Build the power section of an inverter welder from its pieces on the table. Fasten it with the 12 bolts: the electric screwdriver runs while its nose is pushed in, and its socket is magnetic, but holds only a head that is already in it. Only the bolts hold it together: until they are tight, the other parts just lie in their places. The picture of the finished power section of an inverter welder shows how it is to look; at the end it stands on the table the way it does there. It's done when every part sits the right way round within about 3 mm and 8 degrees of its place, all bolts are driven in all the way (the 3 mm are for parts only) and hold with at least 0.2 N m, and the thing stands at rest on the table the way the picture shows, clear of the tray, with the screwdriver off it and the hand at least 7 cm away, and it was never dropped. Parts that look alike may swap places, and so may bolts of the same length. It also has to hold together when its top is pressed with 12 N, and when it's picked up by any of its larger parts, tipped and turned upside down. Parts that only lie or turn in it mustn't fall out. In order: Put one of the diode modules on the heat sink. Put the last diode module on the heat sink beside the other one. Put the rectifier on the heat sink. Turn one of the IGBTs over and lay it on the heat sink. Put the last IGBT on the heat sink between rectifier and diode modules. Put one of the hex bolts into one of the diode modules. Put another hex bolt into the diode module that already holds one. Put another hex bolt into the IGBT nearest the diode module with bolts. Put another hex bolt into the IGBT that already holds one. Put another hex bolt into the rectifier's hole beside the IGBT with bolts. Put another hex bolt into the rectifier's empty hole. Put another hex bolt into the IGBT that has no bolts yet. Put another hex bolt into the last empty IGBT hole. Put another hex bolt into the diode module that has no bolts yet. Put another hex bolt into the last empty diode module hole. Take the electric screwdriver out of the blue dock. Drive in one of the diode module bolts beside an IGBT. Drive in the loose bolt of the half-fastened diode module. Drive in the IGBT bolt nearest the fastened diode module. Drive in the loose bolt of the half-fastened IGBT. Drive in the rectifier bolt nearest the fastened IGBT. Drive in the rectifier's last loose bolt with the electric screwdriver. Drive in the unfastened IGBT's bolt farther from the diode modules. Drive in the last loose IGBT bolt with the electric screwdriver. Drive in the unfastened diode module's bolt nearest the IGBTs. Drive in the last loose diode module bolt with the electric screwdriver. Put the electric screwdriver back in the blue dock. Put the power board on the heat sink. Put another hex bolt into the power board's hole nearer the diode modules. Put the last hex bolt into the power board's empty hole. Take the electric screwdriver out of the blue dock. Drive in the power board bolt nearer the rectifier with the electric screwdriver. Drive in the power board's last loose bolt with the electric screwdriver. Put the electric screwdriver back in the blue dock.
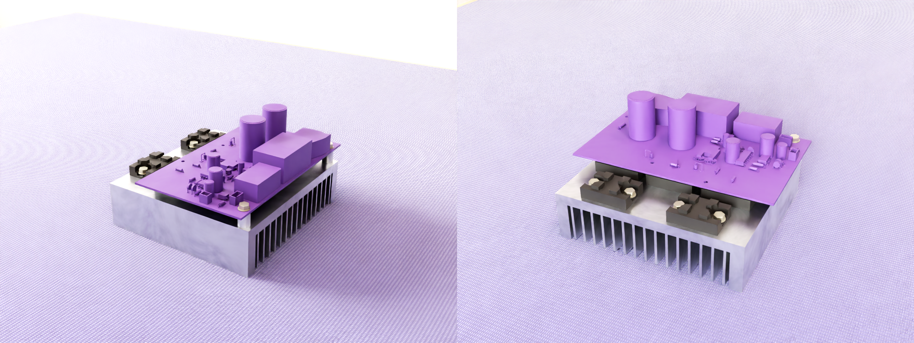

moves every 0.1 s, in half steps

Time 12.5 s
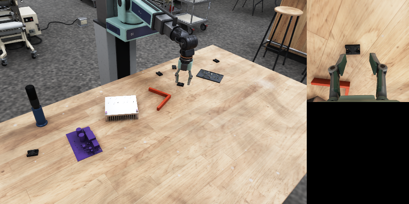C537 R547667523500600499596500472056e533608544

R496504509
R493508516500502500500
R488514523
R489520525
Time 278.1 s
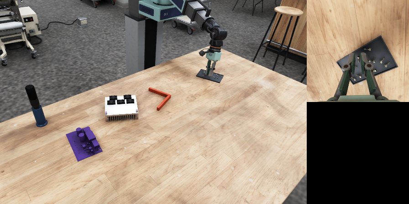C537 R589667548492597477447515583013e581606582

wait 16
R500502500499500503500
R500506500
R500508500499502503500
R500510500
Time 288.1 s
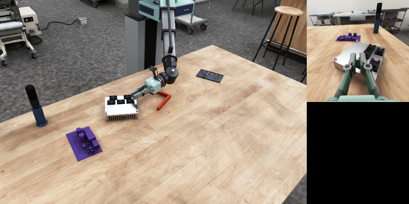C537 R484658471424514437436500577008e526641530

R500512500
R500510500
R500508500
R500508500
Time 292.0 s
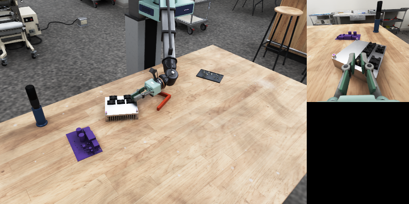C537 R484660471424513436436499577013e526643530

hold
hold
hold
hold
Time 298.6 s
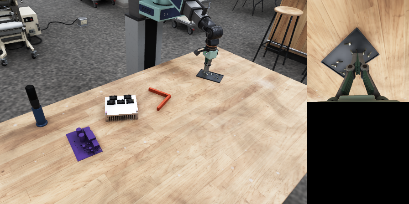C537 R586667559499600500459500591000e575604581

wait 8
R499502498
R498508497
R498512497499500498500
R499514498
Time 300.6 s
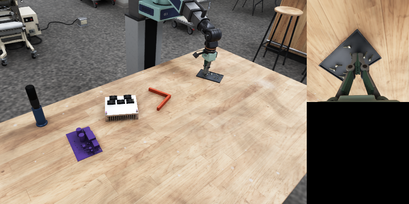C537 R586670559500600499459501591000e575607581

hold
hold
hold
hold
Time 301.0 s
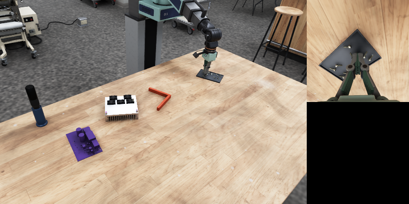C537 R586670559500600499459501591000e575607581

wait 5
R497502499
R495502498
R493504495
R491504496
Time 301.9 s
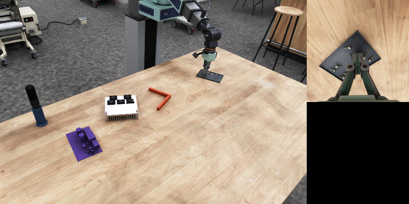C537 R585670558500600499459501591000e574607581

R490504494
R491504496
R490502494
R490502494
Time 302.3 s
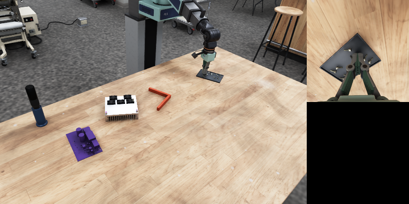C537 R583670558500600499459501591000e573607580

R490502494
R491502496
R491502496
R491502496
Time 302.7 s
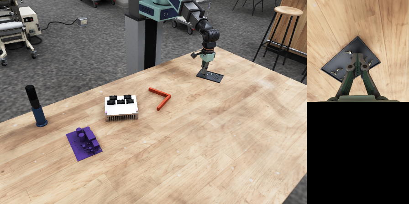C537 R582670557500600499459501591000e572607579

hold
hold
R497502499
hold
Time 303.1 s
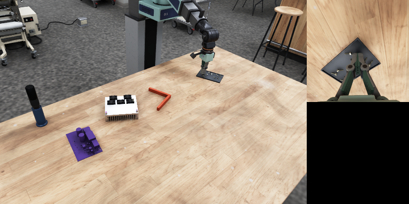C537 R581670557500600499459501591000e571607579

hold
hold
hold
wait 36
R503496501500502500500
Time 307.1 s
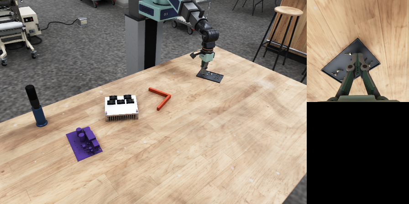C537 R581670557500600499459501591000e571607579

R503488501500504500514
R506482503503514501513
R510480506505526502500
R516482512508540502500
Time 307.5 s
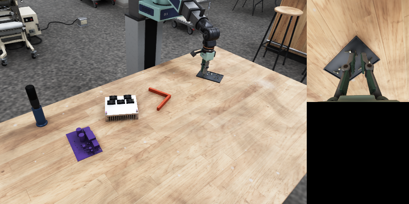C537 R582668557500600500465500594014e572605579

R519486517511552503500
R522490522513562502500
R523492524513566502500
R525492520514568501500
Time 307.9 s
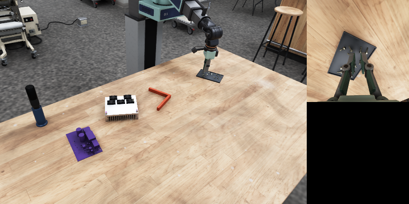C537 R586666561500600507500493600013e575604578

R527492519513564499500
R522498515511556499500
R519504512509544500500
R512514509506530499500
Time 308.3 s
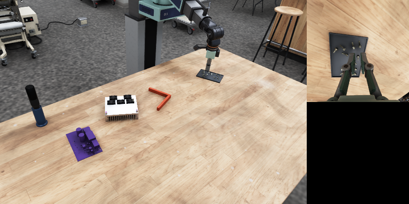C537 R589666563503599512529487595013e576603578

R509520504503518498500
R505518502
hold
hold
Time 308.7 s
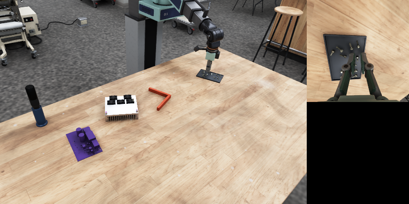C537 R590668564505599513534486593013e576606578

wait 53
R500502500501500502500
R500504500504498502500
R500506500504496502500
R500508500
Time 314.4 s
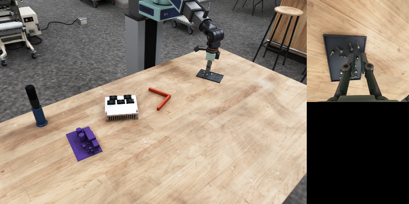C537 R590669564504599514533485593013e577606577

R500510500
R500514500
R500514500
R500516500
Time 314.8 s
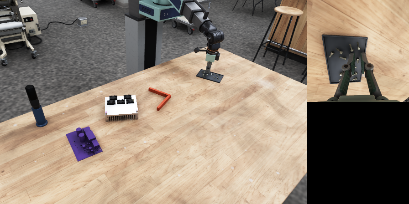C537 R590670564503599515533485593013e577608577

R500516500
R500516500
R500500500
hold
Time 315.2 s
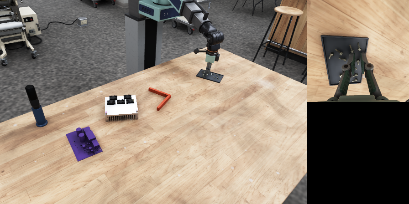C537 R590672563504599514532485593013e577609576

hold
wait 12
R500500500500500500487
hold
hold
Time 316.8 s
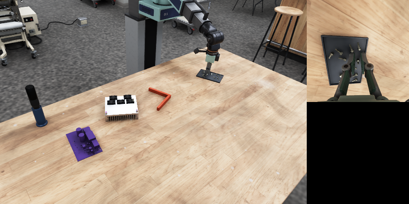C537 R590671564503599515532485593013e577609577

hold
hold
hold
R500496500
R500484500
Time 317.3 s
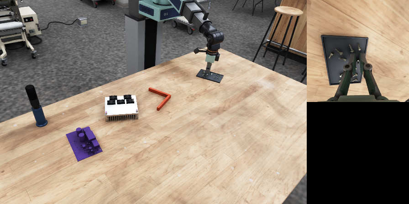C537 R590671563503599515532485593008e577609577

R500464500
R498442501
R491424496501498502500
R479418484501496506500
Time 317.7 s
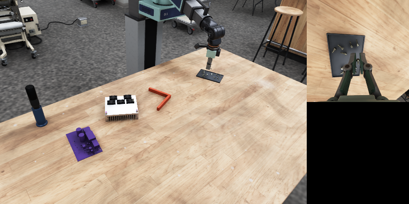C537 R589664563503599515532485593008e577602577

R460426465503492514500
R435444445506488522500
R413462427505486529500
R399478419506484536500
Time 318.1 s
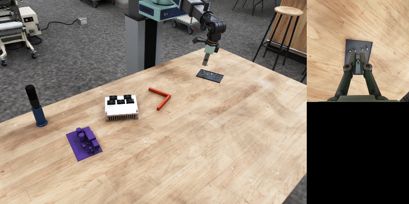C537 R581654556493598517529486595008e575594569

R392488414506482538500
R390494411507480540500
R389498409505480541500
R390502406504480539500
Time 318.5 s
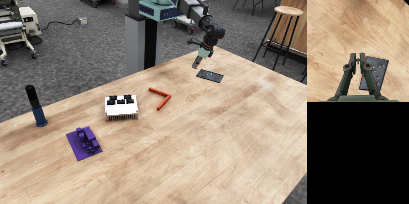C537 R564652543472594518522488597008e571595555

R388504407502480540500
R386502408502480540500
R387500410500480541500
R386496408500482541500
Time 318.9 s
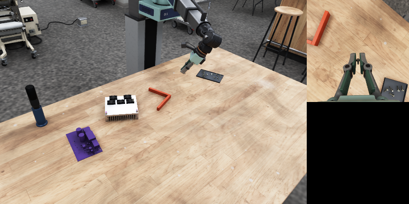C537 R545652526448584514513491599008e567600543

R389496404500482541500
R389496404499482542500
R389500404498482540500
R386502404498482540500
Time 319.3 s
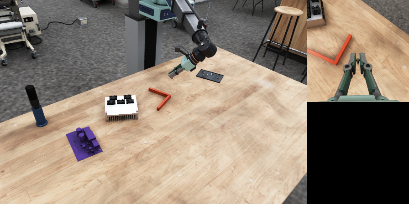C537 R527652511430571509506493600008e562606531

R385502402498482540500
R385502402496482541500
R385502402495482540500
R384500400493482541500
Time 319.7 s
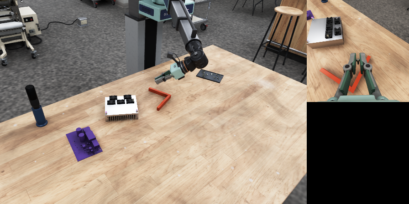C537 R512652498418557502499495600008e553614521

R385498402493482541500
R388498403492482539500
R390498406492482539500
R390496406492482539500
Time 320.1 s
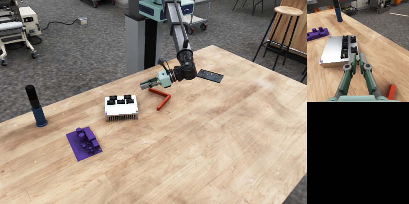C537 R492651481407536491490498599008e543623511

R398504413493484536500
R412518426492486530500
R436530444494490522500
R462536466
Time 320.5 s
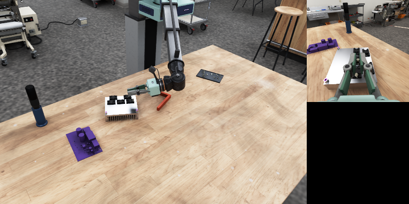C537 R479653469403520484483500599008e532633503

R484532484
R494520494499498503500
hold
hold
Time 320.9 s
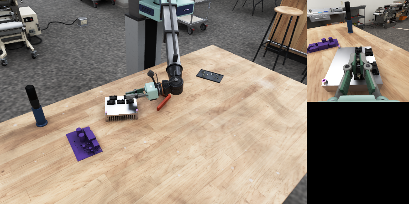C537 R477656468403518483482500598008e531638501

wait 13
R501502502
R502504503503502501500
R502508503
R501510502
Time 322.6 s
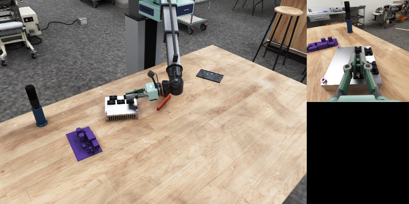C537 R478657468403518483483499599008e531639501

R500512500
R500514500
R500512500
R500512500
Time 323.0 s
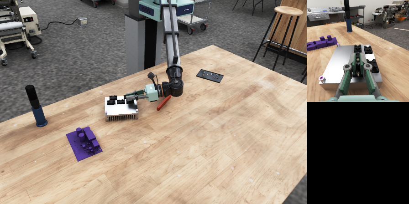C537 R478659468403518484483499599008e531641501

R500510500
R500510500
R500508500
R500508500
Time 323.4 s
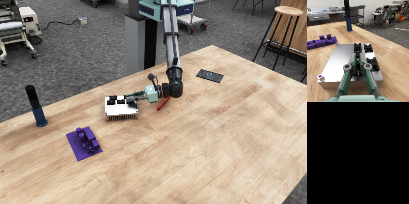C537 R478660468403518484483499599008e531642501

R500510500
R500500500500500500500
hold
hold
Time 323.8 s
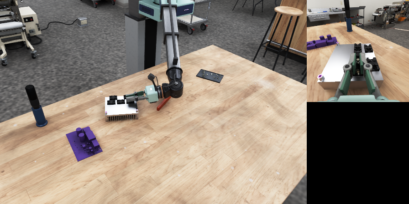C537 R478660468403517483483499599008e531642501

hold
hold
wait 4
R500500500500500500514
R500500500500500500505
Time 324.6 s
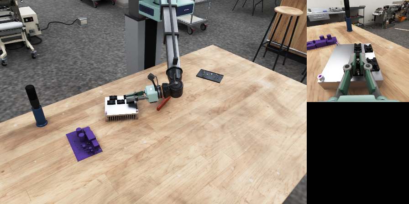C537 R478660469403518484483499599016e531642501

hold
hold
hold
hold
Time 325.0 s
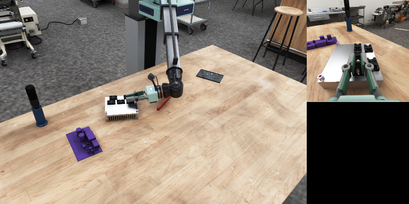C537 R478660468403518483483499599013e531642501

hold
hold
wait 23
R500496500
R500488500
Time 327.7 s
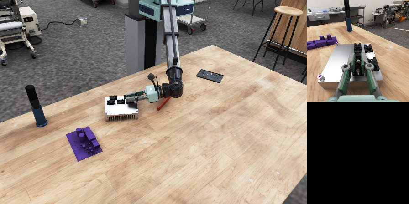C537 R478660468403518483483499599013e531642501

R505472504501500497500
R513454511502500495500
R530446524501498490500
R554454543503498480500
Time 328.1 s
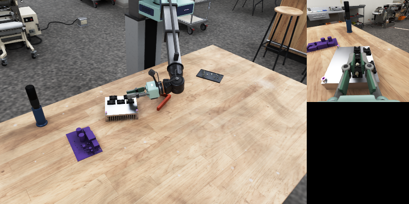C537 R479656469403519484483499599013e532636503

R579470559505496472500
R599486573505496465500
R607496580508494461500
R612502584507494459500
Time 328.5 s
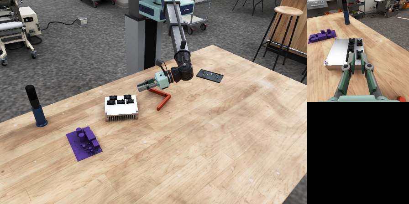C537 R493651480409536482480499598013e541624514

R613506586509494458500
R615506586509496458500
R618504587509496458500
R619502589509496458500
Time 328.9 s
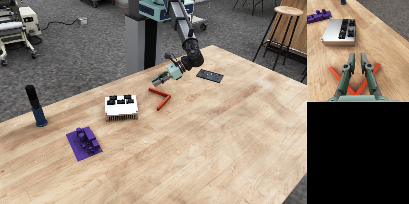C537 R511652494420556481477499597013e551614528

R619502589509494458500
R617500585511494459500
R616502584511494459500
R613504586511494459500
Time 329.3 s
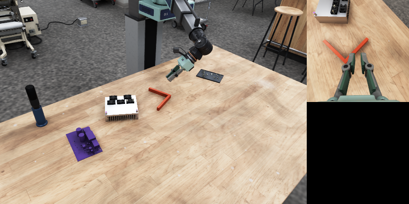C537 R529652508434573483474500597013e560605541

R613504590511496459500
R615500594511496459500
R618498594511496459500
R618498592513494458500
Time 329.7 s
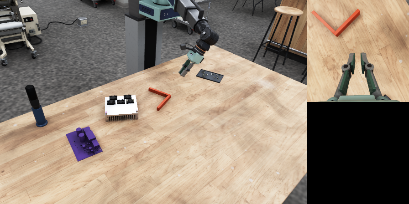C537 R547652522452587486471500596013e566599554

R617498590513494458500
R616496588513494458500
R615496589513494458500
R616500588513494458500
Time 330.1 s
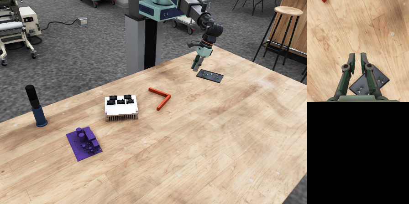C537 R565652536473596491468500595013e571594565

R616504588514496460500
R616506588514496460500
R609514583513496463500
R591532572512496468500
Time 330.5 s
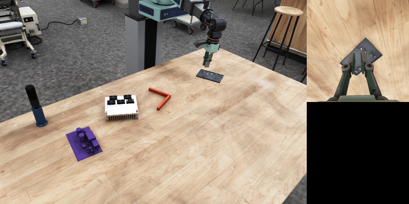C537 R581652549492600496466501594013e576592574

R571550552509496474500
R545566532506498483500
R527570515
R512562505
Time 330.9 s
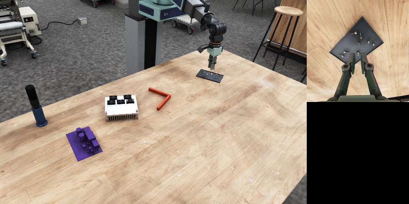C537 R592662557505600501464501593013e578600578

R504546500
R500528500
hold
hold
